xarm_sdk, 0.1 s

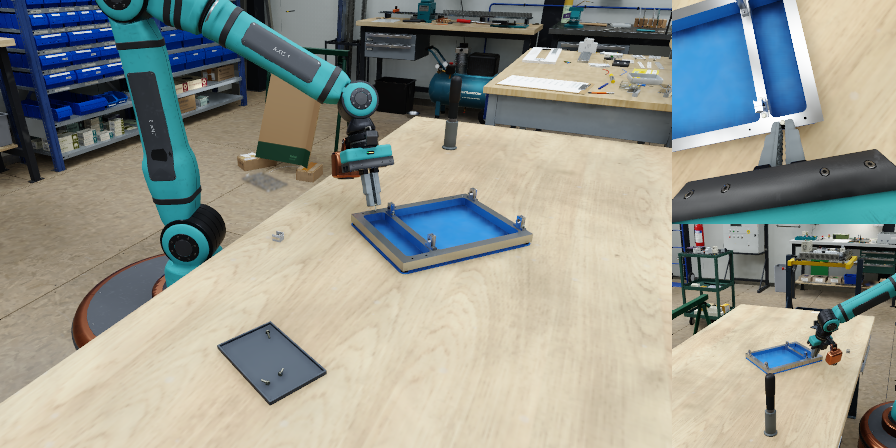R 543 18 47, 29 -32 -90, -74 -67 0, 6. Base. Camera 812 -1023 518, -29 85 -44, 94 33 0
arm.set_servo_cartesian([542.9, 18.4, 47.4, 179.8, -25.6, -47.6])
arm.set_gripper_position(46)
base.move(0.0, 0.0, 0.0)

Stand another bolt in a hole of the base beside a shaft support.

arm.set_servo_cartesian([542.8, 18.3, 44.7, 179.8, -25.6, -47.7])
arm.set_gripper_position(0)
